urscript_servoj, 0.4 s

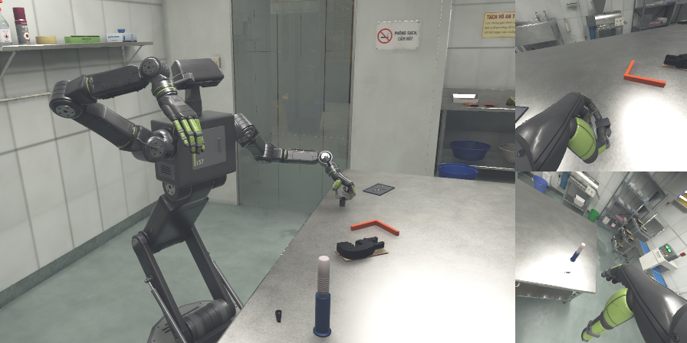R joints 4 126 29 111 -64 72 -144, 385 -303 473, 0 0 -100, 100 0 0, 96, tips 15 -12 123, 21 106 124, 4 106 125, -13 107 122, -28 104 102. L joints -33 48 43 85 90 -54 -7, 324 576 34, 21 -44 -87, -90 -43 0, 3, tips 18 -34 106, 18 -60 107, 7 -45 63, -10 -43 56, -22 -42 51. Torso joints 396. Base. Camera 1331 -984 749, -67 68 -30, 71 70 -2
servoj([0.0782, 2.1974, 0.5126, 1.9402, -1.1208, 1.2625, -2.5125]) # right
rq_move(0) # right
set_thumb([0.015, -0.012, 0.123]) # right
set_index([0.021, 0.106, 0.124]) # right
set_middle([0.004, 0.106, 0.125]) # right
set_ring([-0.013, 0.107, 0.122]) # right
set_little([-0.028, 0.104, 0.102]) # right
servoj([-0.5825, 0.8363, 0.7447, 1.4884, 1.5625, -0.9503, -0.1233]) # left
rq_move(247) # left
set_thumb([0.018, -0.034, 0.106]) # left
set_index([0.018, -0.060, 0.107]) # left
set_middle([0.007, -0.045, 0.063]) # left
set_ring([-0.010, -0.043, 0.056]) # left
set_little([-0.022, -0.042, 0.051]) # left
set_torso([0.396])
set_base([0.000, 0.000, 0.0000])

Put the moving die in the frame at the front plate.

servoj([-0.4677, 0.7977, 0.7451, 1.3015, 1.7618, -1.0683, -0.2745]) # left
rq_move(255) # left
set_thumb([0.018, -0.046, 0.100]) # left
set_index([0.021, -0.048, 0.101]) # left
set_little([-0.021, -0.041, 0.051]) # left
set_base([0.000, 0.000, 0.0001])
